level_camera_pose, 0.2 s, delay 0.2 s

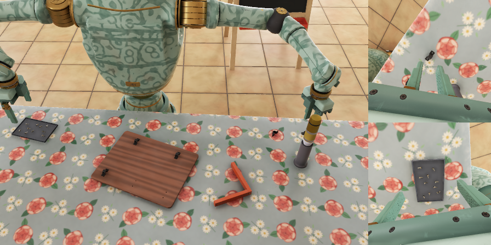R -619 905 979, 1 100 0, 11 0 99, 110. L 457 932 940, -1 100 0, 39 1 -92, 28. Base. Camera 1012, -1 71 71, 100 1 0
R345726495501600500511500599110 L614733485499600500539501408028 B500500500

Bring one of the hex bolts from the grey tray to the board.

R345727495501600500508500600110 L614735485499600500588501452028
